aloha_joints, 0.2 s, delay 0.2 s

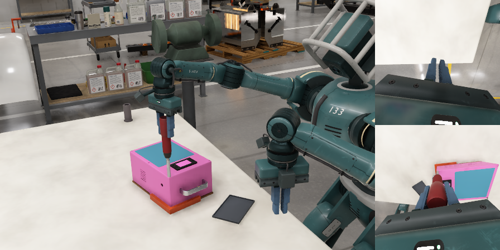R joints 108 10 -90 41 -81 104 1, 604 -128 295, 3 2 -100, 50 -86 0, 34. L joints 103 65 -79 102 -79 111 -56, 420 341 267, 0 -1 -100, -100 9 0, 9. Torso joints 308. Base. Camera 792 1140 833, -19 -91 -38, -97 22 -5
[1.802, 1.138, -1.371, 1.777, -1.378, 1.942, -0.980, 0.08, 1.885, 0.181, -1.564, 0.709, -1.416, 1.811, 0.022, 0.31, 0.308, 0.000, 0.000, 0.000]

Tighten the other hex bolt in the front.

[1.802, 1.139, -1.370, 1.778, -1.377, 1.942, -0.979, 0.08, 1.887, 0.187, -1.555, 0.716, -1.416, 1.820, 0.027, 0.00, 0.308, 0.000, 0.000, 0.000]
